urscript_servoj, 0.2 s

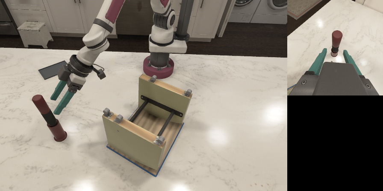R joints 32 33 99 -70 24 79, 427 -366 176, 31 -59 -75, -88 -47 0, 56. Camera 796 -96 610, -69 2 -72, -1 100 4
servoj([0.5672, 0.5777, 1.7349, -1.2276, 0.4266, 1.3795])
rq_move(75)

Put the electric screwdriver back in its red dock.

servoj([0.5570, 0.5061, 1.7484, -1.1122, 0.4691, 1.2392])
